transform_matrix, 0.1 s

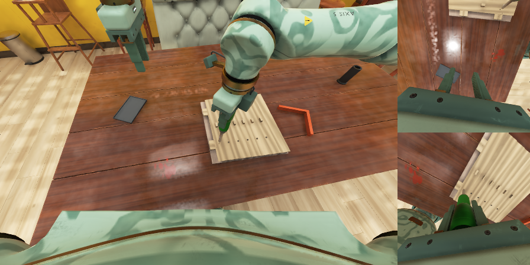R 401 -80 187, 0 0 -100, 79 -61 0, 37. L 520 153 286, 0 0 -100, -100 0 0, 40. Base. Head 0 60. Camera 175 0 498, 50 0 -87, 0 -100 0
right matrix: 0.607 0.795 -0.003 0.401 0.795 -0.607 -0.001 -0.080 -0.003 -0.002 -1.000 0.187; gripper: 0.037
left matrix: -0.001 -1.000 0.004 0.520 -1.000 0.001 -0.004 0.153 0.004 -0.004 -1.000 0.286; gripper: 0.040
base: 0.000 0.000 0.000
head: 0.001 1.046

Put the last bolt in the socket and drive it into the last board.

right matrix: 0.607 0.795 -0.004 0.400 0.795 -0.607 0.000 -0.079 -0.003 -0.003 -1.000 0.177; gripper: 0.020
